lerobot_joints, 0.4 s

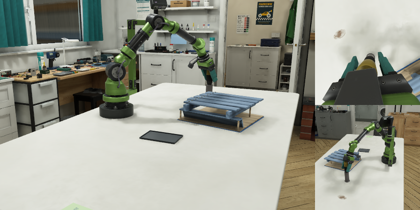R joints -44 36 14 82 -22 42 -4, 342 478 135, 24 37 -90, 82 -57 -2, 62. Camera 847 -1303 430, -42 88 -24, 90 43 0
{"j1.pos": -44.4, "j2.pos": 36.4, "j3.pos": 14.0, "j4.pos": 82.3, "j5.pos": -21.9, "j6.pos": 41.6, "j7.pos": -4.1, "grip.pos": 66}

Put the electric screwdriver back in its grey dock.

{"j1.pos": -44.2, "j2.pos": 35.4, "j3.pos": 14.3, "j4.pos": 82.1, "j5.pos": -21.9, "j6.pos": 42.9, "j7.pos": -4.8, "grip.pos": 66}
